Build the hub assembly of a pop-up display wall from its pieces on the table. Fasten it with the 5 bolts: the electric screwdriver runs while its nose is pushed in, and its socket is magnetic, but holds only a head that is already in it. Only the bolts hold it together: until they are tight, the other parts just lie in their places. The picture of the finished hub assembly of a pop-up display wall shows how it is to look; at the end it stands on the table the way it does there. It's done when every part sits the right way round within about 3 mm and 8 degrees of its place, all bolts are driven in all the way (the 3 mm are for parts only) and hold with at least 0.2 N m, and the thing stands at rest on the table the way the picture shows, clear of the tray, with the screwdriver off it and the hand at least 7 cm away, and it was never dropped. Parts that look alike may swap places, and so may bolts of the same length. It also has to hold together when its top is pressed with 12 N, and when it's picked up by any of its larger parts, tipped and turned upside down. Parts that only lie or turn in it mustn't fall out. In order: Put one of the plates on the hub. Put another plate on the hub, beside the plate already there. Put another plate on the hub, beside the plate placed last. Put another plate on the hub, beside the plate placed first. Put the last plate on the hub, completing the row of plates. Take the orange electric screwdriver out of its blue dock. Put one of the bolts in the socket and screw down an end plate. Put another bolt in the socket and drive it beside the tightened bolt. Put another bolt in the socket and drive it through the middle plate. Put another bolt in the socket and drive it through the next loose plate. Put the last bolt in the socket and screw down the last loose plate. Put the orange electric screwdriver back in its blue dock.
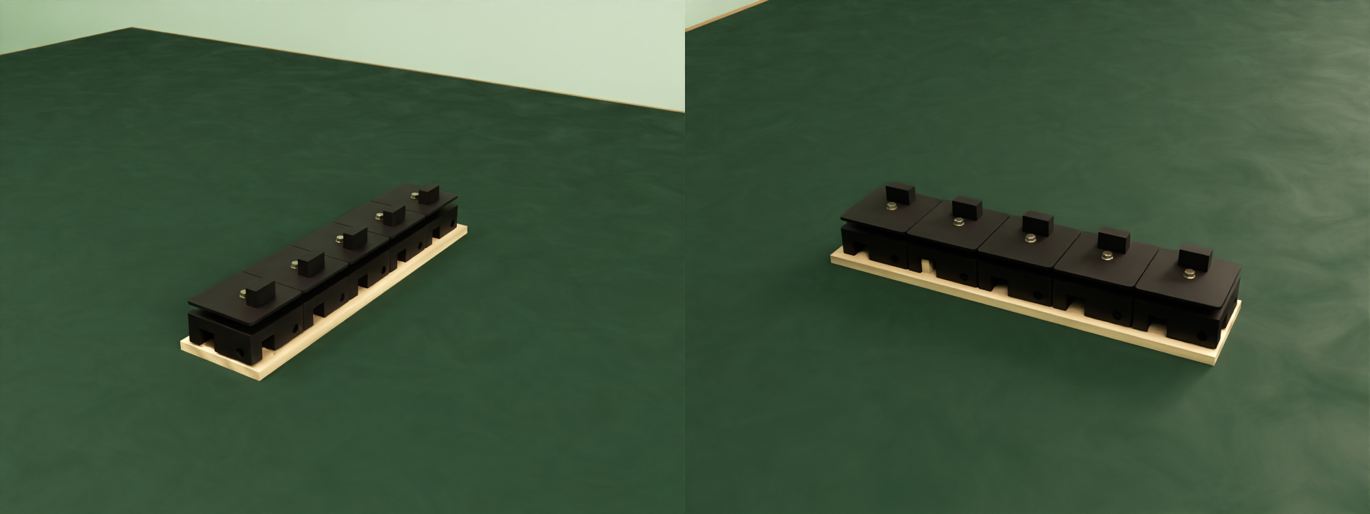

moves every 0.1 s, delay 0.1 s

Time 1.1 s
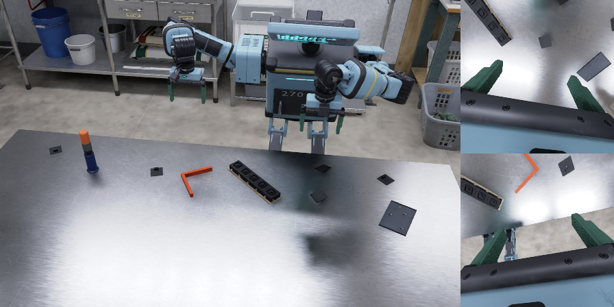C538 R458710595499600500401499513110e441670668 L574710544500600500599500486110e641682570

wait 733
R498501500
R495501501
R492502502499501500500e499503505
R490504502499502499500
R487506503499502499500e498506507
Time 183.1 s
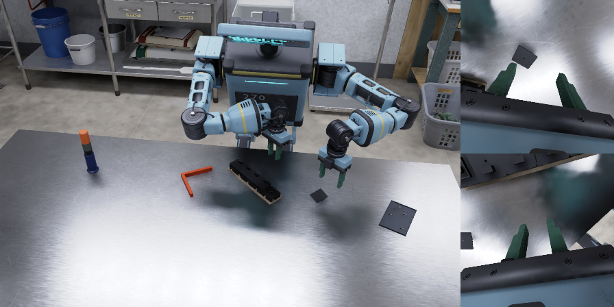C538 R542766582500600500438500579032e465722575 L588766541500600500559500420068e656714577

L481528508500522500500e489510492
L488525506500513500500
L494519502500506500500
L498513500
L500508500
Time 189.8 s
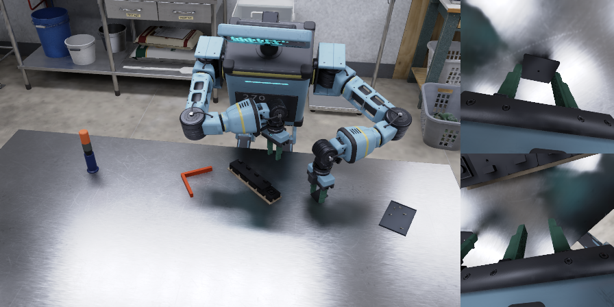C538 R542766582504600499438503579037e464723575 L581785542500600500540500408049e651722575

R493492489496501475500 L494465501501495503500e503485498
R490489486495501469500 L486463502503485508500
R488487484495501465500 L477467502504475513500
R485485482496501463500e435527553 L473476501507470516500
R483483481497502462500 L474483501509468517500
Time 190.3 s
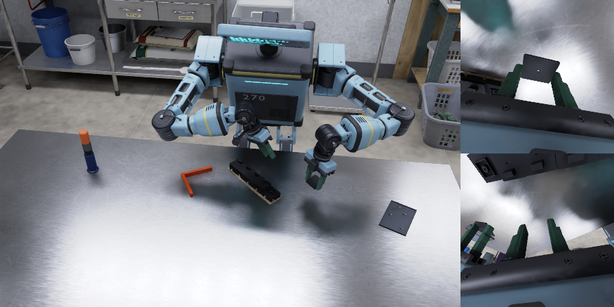C538 R537760575554584492451539578034e436733588 L574767543485599502562511423049e652717574

R479481479499503462500 L474488500511468516500
R475479477502505463500 L474491500513469516500
R471478473508508466500 L474492501515470516500
R467478471516509470500 L475492501517471516500
R464479470524509476500 L475492500519472515500e501507503
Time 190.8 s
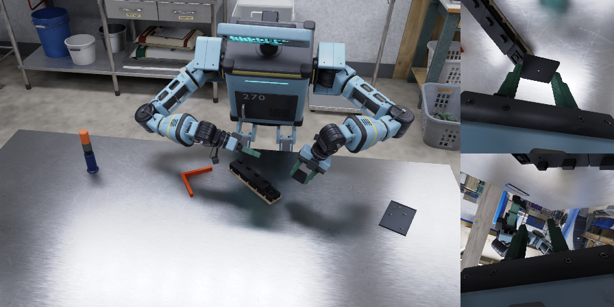C538 R523749562593534487492553584034e414744617 L560762544453588507585547476049e653720576

R464480470530508483500 L475492499520473515500
R474483472531506489500 L474492500522475515500
R487487475528505492500 L474492501524476515500
R504494483518504495500 L475491501525477514500
R516500490508502498500 L475490502527479514500
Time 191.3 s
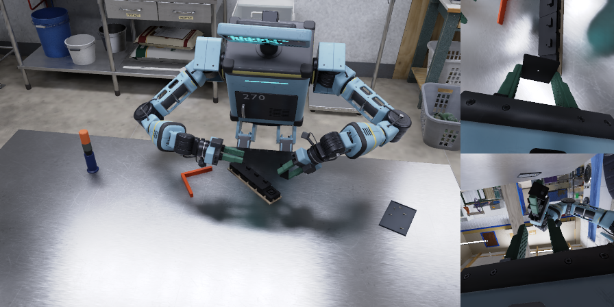C538 R510740547598517486513505599034e413743619 L546757544427568510565565539049e652726577

R516502495 L474490503528481514500
R511502498 L474490502529482514500e493513500
R505501500500500500500e500498497 L475489501530485513500
L476490500531487513500
L478491500529489512500
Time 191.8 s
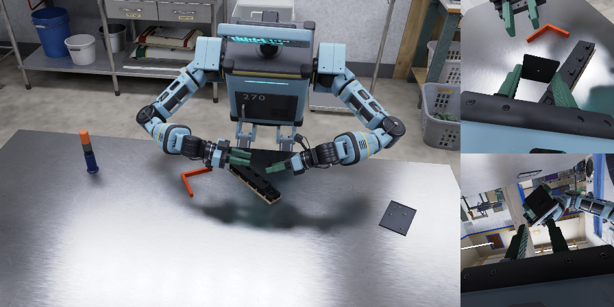C538 R516741546598516486514501599034e416744614 L532752545409540513530540586049e648734577

L481492501526491511500
L485493500521494509500
L489494500517496507500
L493496500512498505500
L495498501507499503500
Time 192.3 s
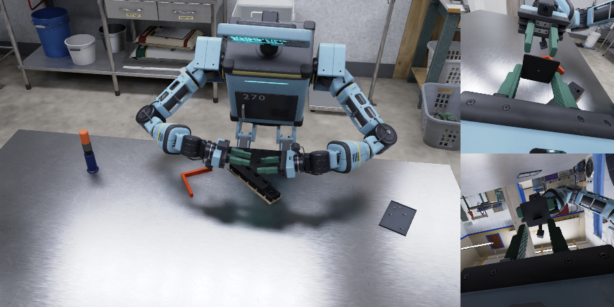C538 R516741546598517486514501599034e416744614 L523748545403519513514504599049e642742578

L497500501503499501500
L499500500501500500500
hold
hold
hold
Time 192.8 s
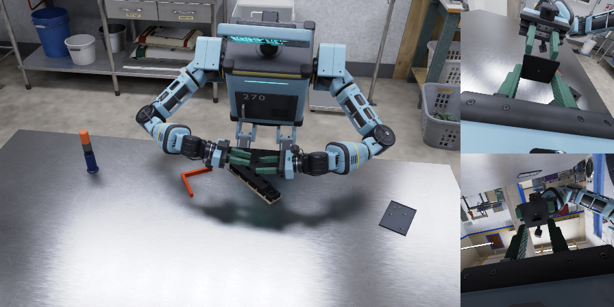C538 R516741546598517486514501599034e416744614 L522747545402516513514500599049e641743578

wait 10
R502500499
R507500499500501499500
R511501498
R513501498499501499500
R513501498
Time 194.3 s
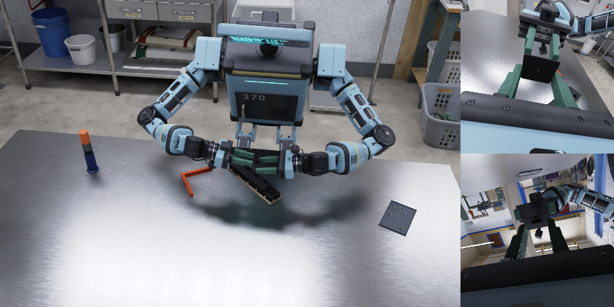C538 R519741545598515485515501599034e417744613 L522748545402516513514500599049e641743578

R511501499500501500500
R507501499
hold
hold
R500500499500500500466
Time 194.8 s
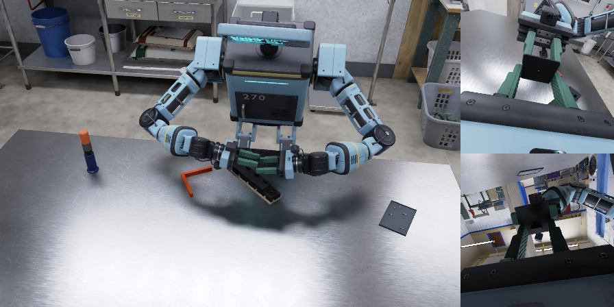C538 R523742545598515484516501599034e419745611 L522748545402516513514500599049e641743578

hold
hold
hold
hold
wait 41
L500500501500500500520
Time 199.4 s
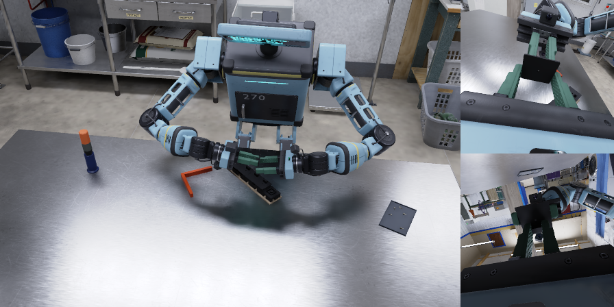C538 R523742544598515484516501599017e420745611 L522747545402516513514500599049e641743578

hold
L500500500
hold
L501500500
L506499499
L513498498
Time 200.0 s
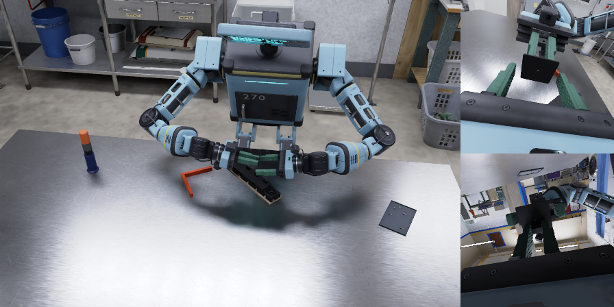C538 R523742544598515484516501599017e420745611 L522747545402516513514500599069e641743578

L526497496498500500500
R500500500499500500500 L537496494495501500460
R502501500496499501500 L546498493488502498460e527488516
R504503500492499502500 L551501493481504497460
R509507500485498505500 L552504492476506496460
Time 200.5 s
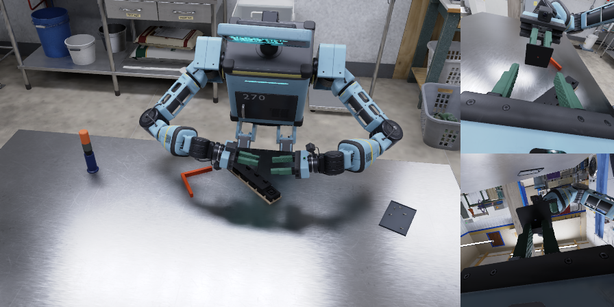C538 R524742544597516484515506599017e420746611 L541746542403520513515513598046e654739586

R513511500478496508500 L551508490473507496500
R516514500474494513500 L551509491470509495500
R518517501473492518500 L551510493468510494500e519486514
R518518501476491523500 L550509492469511493500
R517518501481491527500 L550510491470513491500
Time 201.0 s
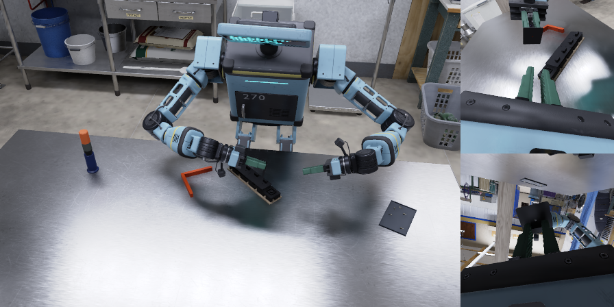C538 R532749545594532485498549587017e425744603 L569751538408536512533559574013e665732595

R514518499488492531500 L551512490473513488500
R511518499495493534500e522461461 L553514490475513486500
R507517500500496535500 L554514491478514484500
R504516501503498536500 L554514492481513481500
R503515501505499536500 L556512491484512477500
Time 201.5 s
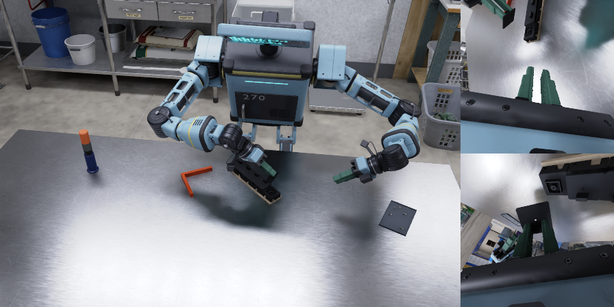C538 R538759545561578489456545577017e438725584 L598758533423563511563572529013e670725598

R504514501505499534500e551465471 L558511490486512475500e505483500
R503514502505499531500 L558513490488512473500
R501514502504499527500 L556515491490511472500
R501516501503500519500 L556517491492510471500
R501517501502500512500 L555519491493510472500
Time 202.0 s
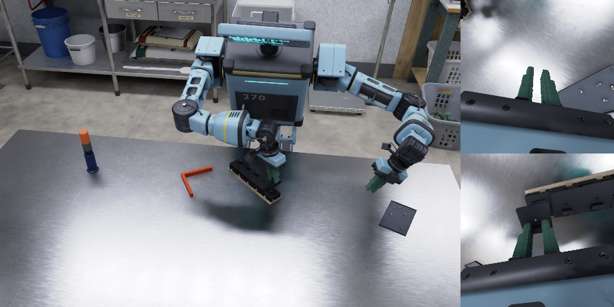C538 R540767545512599497439510579017e460713574 L627764528459591506591541500013e671719599

R500514501501500506500 L546523492494509476500
R500509501 L536526494496507481500
R500504501 L523527497498504487500
R500501501 L511525499499502493500
L504520500
